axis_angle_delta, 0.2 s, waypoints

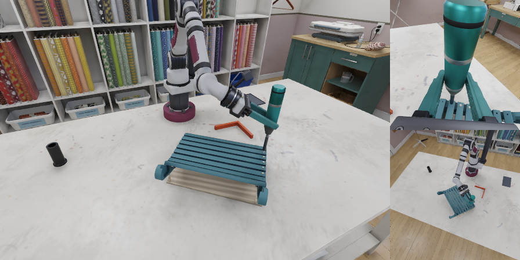R 522 118 220, 49 74 -46, 84 -55 0, 38. Camera 926 -336 564, -75 35 -56, 42 91 0

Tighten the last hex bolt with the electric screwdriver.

position: 0.0 0.0 0.0; rotation: 0.67 0.73 0.12 0.1; gripper: 0.0
